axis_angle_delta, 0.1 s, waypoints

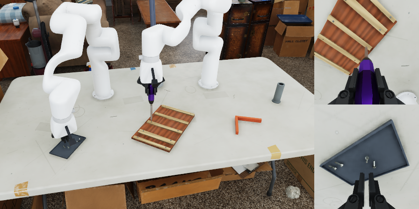R 487 -503 54, -26 -12 -96, 42 -91 0, 7. L 399 -93 207, 3 -1 -100, 0 -100 1, 27. Camera 1471 -266 861, -81 15 -56, 18 98 0

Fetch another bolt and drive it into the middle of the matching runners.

right position: 0.1 0.0 0.1; rotation: 0.75 0.16 0.64 0.7; gripper: 0.9
left position: 0.0 -0.1 -0.1; rotation: -0.79 0.37 -0.48 0.4; gripper: 0.2
